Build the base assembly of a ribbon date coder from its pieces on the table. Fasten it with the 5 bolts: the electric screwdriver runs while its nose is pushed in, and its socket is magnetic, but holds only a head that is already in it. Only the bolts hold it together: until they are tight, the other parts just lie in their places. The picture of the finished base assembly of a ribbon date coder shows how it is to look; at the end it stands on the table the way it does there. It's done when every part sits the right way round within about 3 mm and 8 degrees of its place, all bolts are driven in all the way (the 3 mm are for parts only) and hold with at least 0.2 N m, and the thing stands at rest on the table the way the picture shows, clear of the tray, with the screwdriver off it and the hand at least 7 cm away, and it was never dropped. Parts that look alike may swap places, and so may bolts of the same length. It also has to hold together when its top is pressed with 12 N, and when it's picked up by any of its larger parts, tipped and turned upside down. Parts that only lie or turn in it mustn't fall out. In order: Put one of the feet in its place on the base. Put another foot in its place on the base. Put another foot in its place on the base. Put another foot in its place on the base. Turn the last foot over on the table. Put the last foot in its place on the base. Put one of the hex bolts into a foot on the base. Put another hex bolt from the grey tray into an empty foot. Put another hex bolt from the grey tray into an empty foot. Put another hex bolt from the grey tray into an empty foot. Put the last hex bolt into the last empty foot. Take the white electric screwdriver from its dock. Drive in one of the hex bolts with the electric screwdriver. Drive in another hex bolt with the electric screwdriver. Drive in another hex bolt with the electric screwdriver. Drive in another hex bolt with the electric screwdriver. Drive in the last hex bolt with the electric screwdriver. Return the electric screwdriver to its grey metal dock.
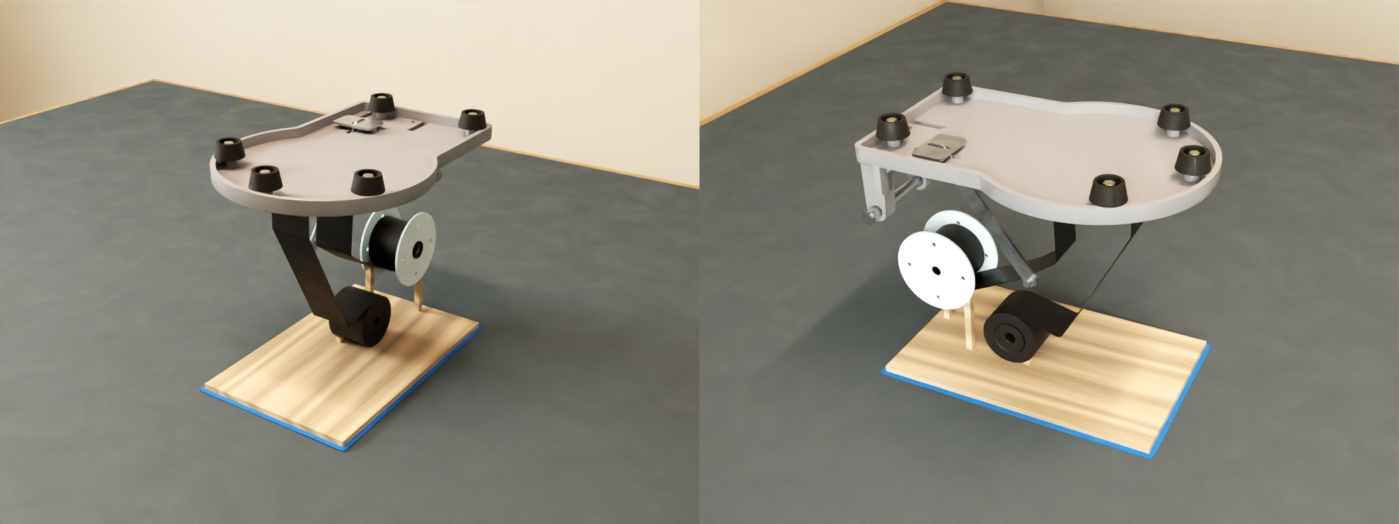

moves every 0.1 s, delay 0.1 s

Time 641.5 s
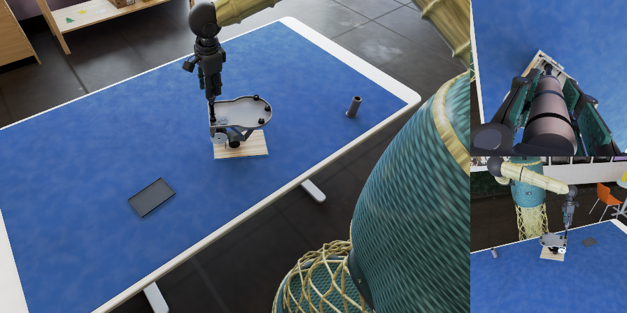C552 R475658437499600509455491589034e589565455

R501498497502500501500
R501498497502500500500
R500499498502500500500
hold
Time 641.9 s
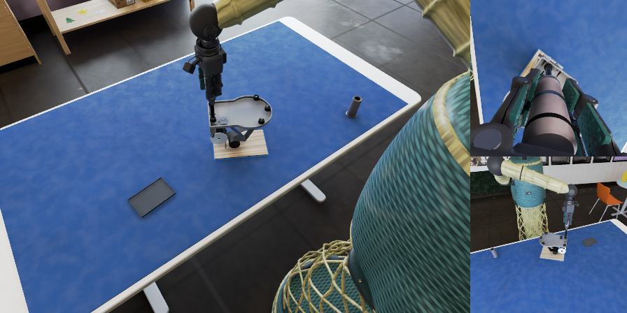C552 R476657436498599511455489588034e589563454

R500498500
R500498501
R500498501
R500498501
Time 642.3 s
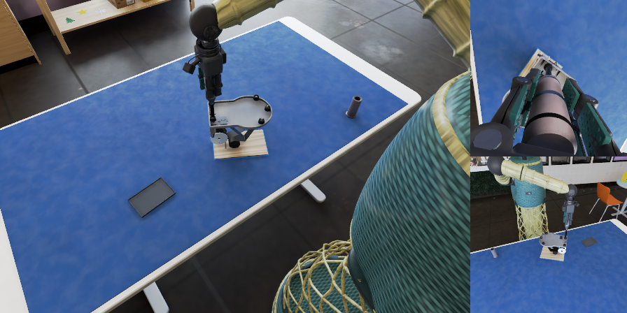C552 R476658436498599512455488588034e589563454

R500498501
hold
hold
hold
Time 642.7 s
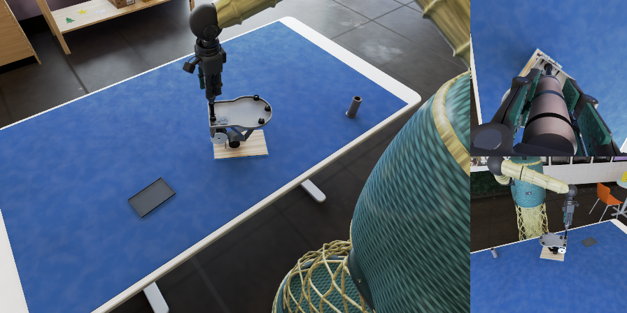C552 R476657437498599512455488588034e589563454

hold
hold
hold
hold
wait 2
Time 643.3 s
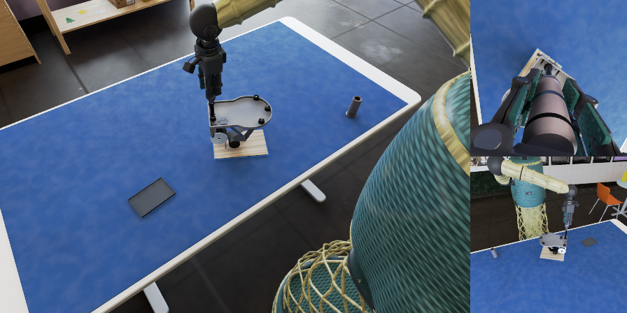C552 R476657437498599512455488588034e589563454

hold
hold
hold
hold
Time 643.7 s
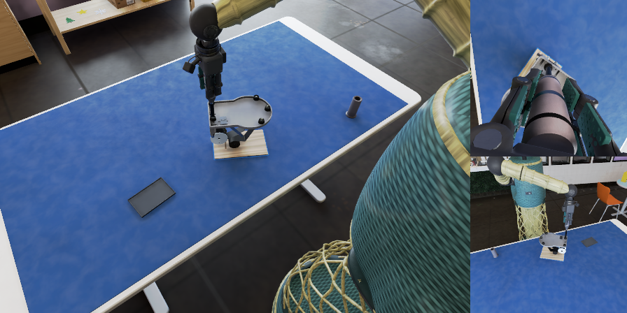C552 R476657437498599512455488588034e589563454

hold
hold
hold
hold
hold
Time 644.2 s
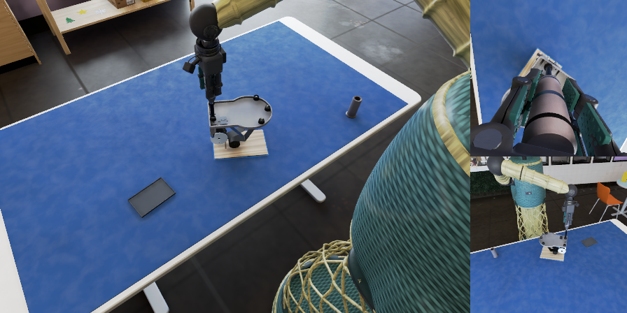C552 R476657437498599512455488588034e589563454

hold
hold
hold
hold
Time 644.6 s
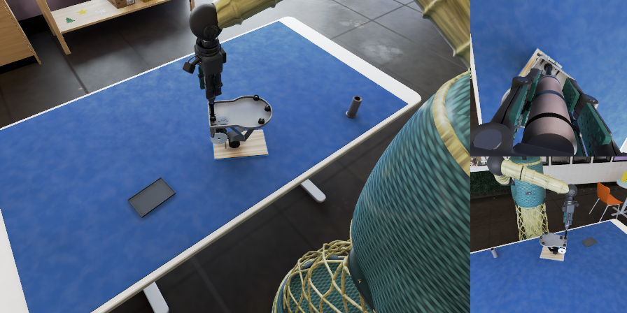C552 R476657437498599512455488588034e589563454

hold
hold
hold
hold
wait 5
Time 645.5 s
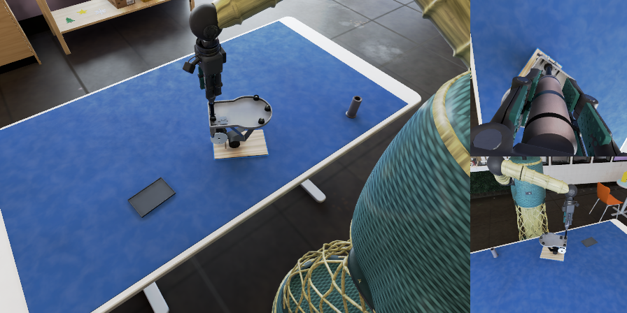C552 R476657437498599512455488588034e589563454

hold
hold
hold
hold
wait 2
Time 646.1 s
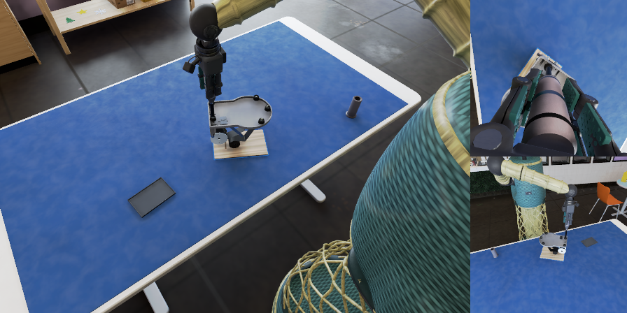C552 R476657437498599512455488588034e589563454

hold
hold
hold
hold
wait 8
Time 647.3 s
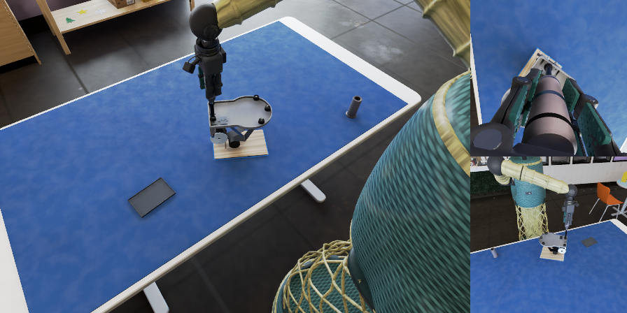C552 R476657437498599512455488588034e589563454

hold
hold
hold
hold
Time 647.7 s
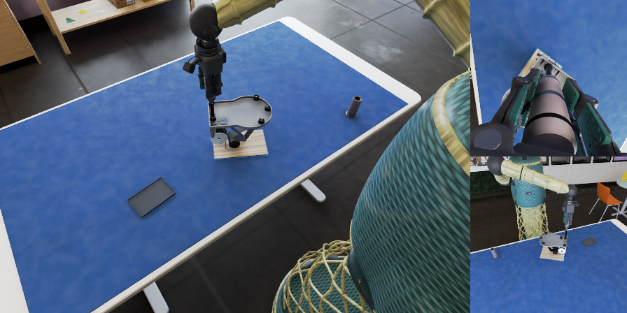C552 R476657437498599512455488588034e589563454

hold
hold
hold
hold
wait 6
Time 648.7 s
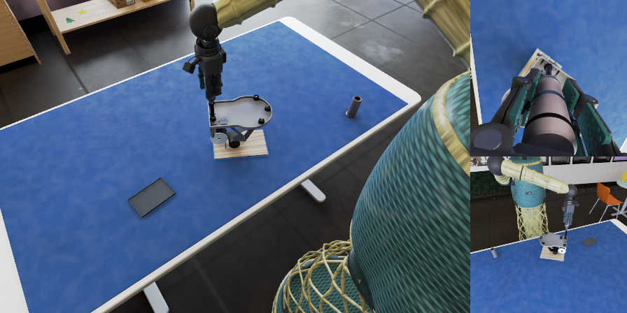C552 R476657437498599512455488588034e589563454

hold
hold
hold
hold
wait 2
